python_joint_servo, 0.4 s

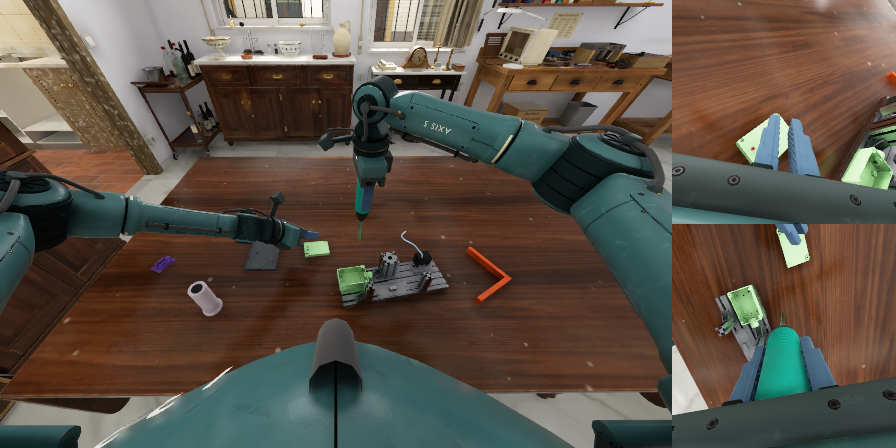R joints 90 19 -83 79 -92 97 -35, 517 -65 241, 1 0 -100, 100 8 1, 36. L joints 86 34 -125 88 30 -1 -101, 559 70 73, 46 -64 -61, -64 -72 28, 11. Torso joints 397. Base. Head 0 45. Camera 111 0 567, 71 0 -71, 0 -100 0
right.servo_j([1.564, 0.337, -1.441, 1.384, -1.602, 1.689, -0.610])
right.gripper.move(0.036)
left.servo_j([1.505, 0.602, -2.180, 1.544, 0.522, -0.020, -1.769])
left.gripper.move(0.011)
torso.move(0.397)
base.move(0.000, 0.000, 0.000)
head.move(-0.001, 0.787)

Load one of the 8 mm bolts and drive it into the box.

right.servo_j([1.550, 0.423, -1.402, 1.638, -1.580, 1.727, -0.327])
right.gripper.move(0.000)
left.servo_j([1.813, 0.461, -2.557, 1.618, 1.007, -0.114, -1.666])
left.gripper.move(0.013)
torso.move(0.396)
